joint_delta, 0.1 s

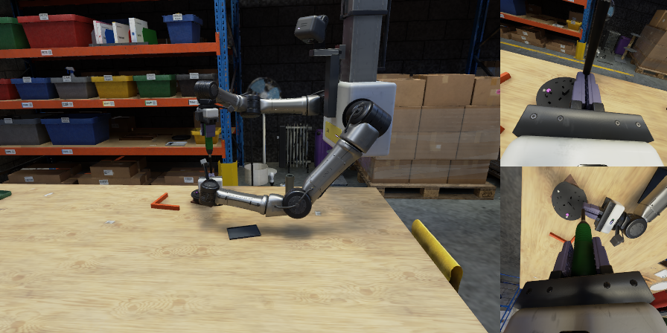R joints 88 9 -69 70 80 -108 29, 605 -12 321, 2 1 -100, -50 87 0, 30. L joints 37 4 -20 65 102 -74 99, 604 -4 128, 0 -100 0, -100 0 0, 3. Torso joints 295. Base. Camera 512 1269 583, -6 -95 -31, -100 7 -3

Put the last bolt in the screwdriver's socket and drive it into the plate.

R500500499502498503500470 L505497500492501499496503 B500500500
